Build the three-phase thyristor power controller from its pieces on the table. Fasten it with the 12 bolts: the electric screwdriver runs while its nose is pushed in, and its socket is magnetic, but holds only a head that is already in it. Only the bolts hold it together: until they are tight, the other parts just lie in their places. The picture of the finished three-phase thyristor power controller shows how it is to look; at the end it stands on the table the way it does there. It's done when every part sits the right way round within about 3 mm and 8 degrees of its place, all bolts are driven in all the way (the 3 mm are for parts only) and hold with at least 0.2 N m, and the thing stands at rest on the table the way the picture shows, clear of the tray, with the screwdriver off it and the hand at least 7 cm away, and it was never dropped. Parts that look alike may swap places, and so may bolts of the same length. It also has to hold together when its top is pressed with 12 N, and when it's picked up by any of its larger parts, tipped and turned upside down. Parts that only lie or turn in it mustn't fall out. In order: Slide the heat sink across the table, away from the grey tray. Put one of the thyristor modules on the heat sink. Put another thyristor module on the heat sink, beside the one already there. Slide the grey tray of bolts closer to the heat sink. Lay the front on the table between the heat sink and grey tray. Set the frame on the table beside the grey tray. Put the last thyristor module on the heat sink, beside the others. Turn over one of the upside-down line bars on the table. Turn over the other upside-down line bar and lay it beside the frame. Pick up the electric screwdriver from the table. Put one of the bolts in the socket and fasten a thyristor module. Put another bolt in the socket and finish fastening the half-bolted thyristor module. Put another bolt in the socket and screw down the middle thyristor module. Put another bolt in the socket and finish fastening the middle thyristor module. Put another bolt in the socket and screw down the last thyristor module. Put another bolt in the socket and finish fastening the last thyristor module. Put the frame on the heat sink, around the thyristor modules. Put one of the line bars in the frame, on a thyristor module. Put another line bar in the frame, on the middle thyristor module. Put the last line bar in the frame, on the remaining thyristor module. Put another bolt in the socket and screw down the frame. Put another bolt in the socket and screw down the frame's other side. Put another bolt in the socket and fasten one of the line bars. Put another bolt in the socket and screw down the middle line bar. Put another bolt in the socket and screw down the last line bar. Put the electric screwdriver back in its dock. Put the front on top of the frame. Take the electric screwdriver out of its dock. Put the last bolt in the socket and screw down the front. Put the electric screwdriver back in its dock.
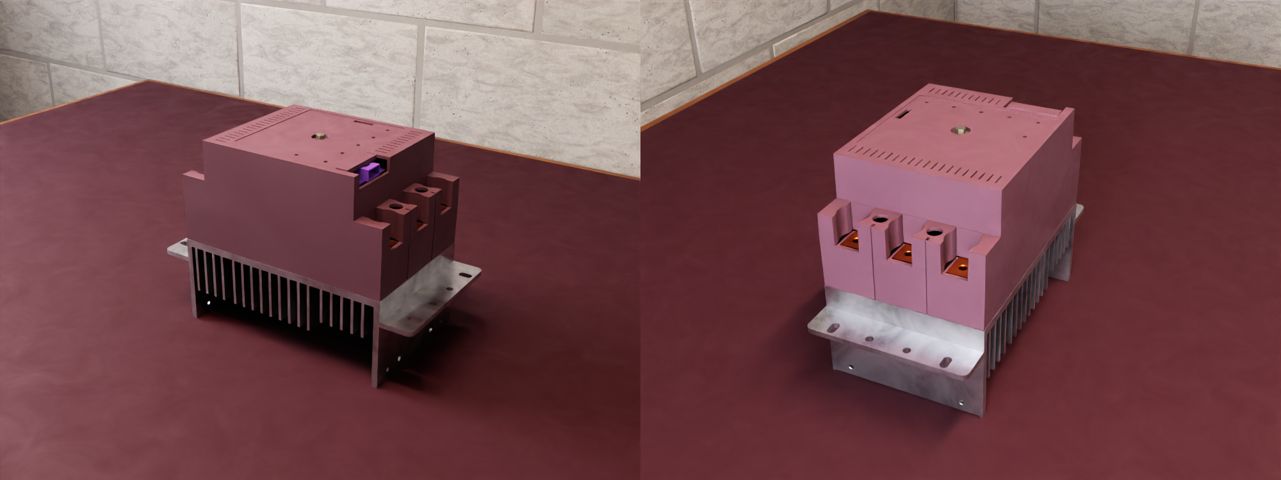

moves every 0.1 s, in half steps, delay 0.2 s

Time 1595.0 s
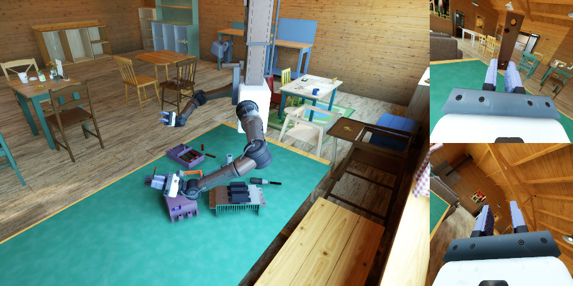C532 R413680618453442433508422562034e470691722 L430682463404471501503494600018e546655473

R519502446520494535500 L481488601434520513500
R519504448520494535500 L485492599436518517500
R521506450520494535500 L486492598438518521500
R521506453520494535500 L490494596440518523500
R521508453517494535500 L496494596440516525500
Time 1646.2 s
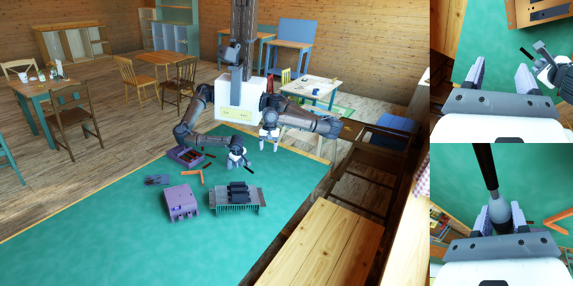C532 R534726553511595529427528437037e453686568 L569682523504598483407510535060e647655534

R488452480532538493500 L415460536484518492500e401396470
R485458480535538492500 L414466535482518490500e393398479
R484458479536538494500 L413474537482518490500e385408488
R482458478538536492500 L411480538482520490500e380418497
R481456476536536491500 L408486538483520489500e374422507
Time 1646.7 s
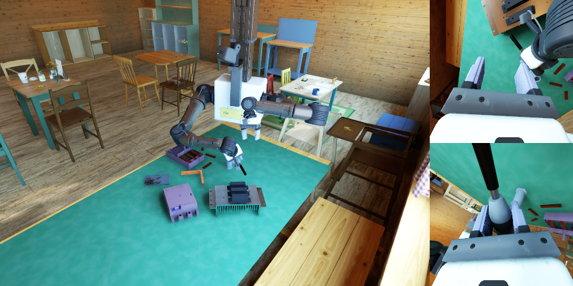C532 R531714548533580551413547483037e449687570 L544671533507593464416525548060e621632524

R479454472537534489500 L408492538482518487500
R477452471539532488500 L408500538482518487500e368438528
R473454470541532488500 L419510532483516489500e381448534
R470454467541532488500 L438522519488512490500
R467458468537528487500 L459530505492508494500
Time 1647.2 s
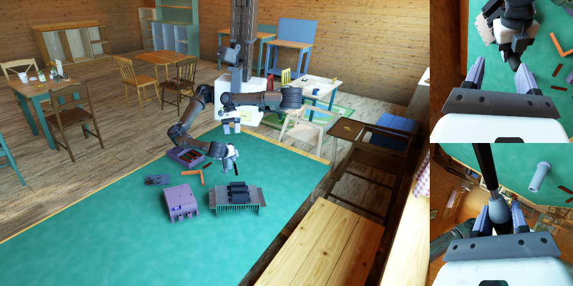C532 R526703542554559560418552523037e445689572 L523669543510586449427541555060e588613526

R470466473531520487500 L482530490
R478478482522514489500 L497524487
R492490491 L502512491
R498496499503502500500
R500498500
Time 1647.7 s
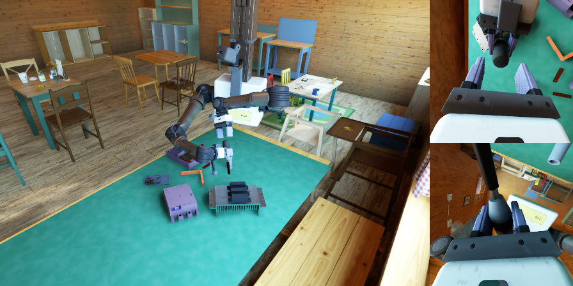C532 R519693534573532560433548557037e442691575 L513676543511582443433548557060e574612528

R500500500500500500500
hold
hold
hold
hold
hold
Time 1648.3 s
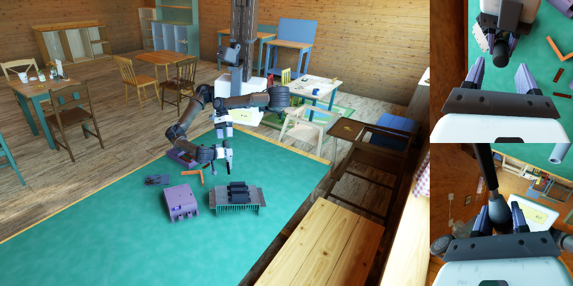C532 R519693534573532560433547557037e442691575 L513676543511582443433548557060e574612528

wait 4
L501504496
L502514491
L504524483
L504534477
L505538473499502502500
L506538474
L508532478
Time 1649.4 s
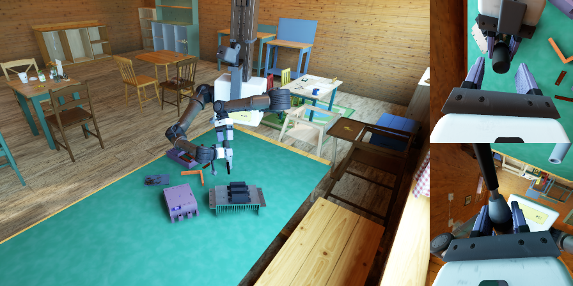C532 R519693534573532560433547557037e442691575 L514679541511582443433548557060e575616526

L504522483
L502514488
hold
hold
hold
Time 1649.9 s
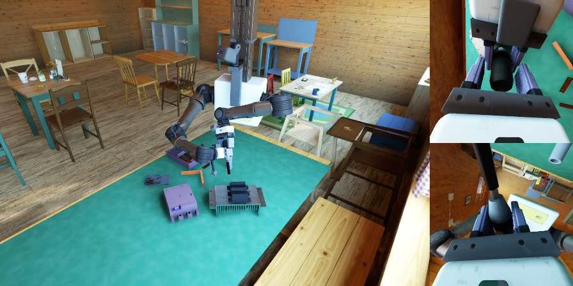C532 R519693534573532560433547557037e442691575 L515688535510581443433548557060e577621524

L500498500500500500460
L500500500500500500460
L500500500500500500460
hold
L500500500500500500460
L500500500500500500460
L500500500500500500462
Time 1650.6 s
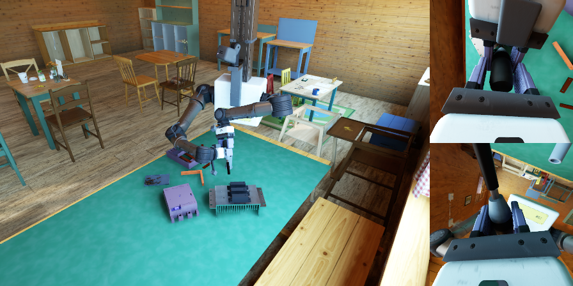C532 R519693534573532560433547557037e442691575 L515688535510581443433548557048e577621524

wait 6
R500498500500500500523
R501500498
hold
R495498491
R484496484e498486493
